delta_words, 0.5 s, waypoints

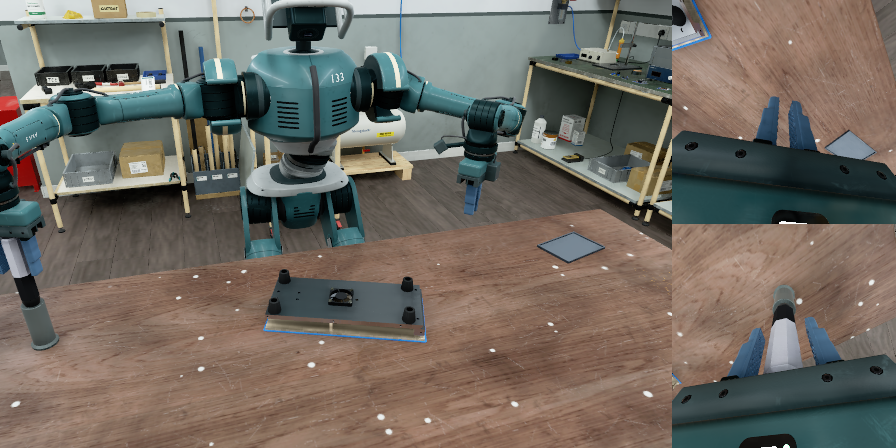R -557 481 743, 0 100 0, -100 0 7, 50. L 308 483 1005, 0 100 1, 55 -1 83, 14. Base. Camera 656, 0 47 89, 100 -1 0

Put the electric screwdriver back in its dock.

R up 70 tipaway 0 L right 0
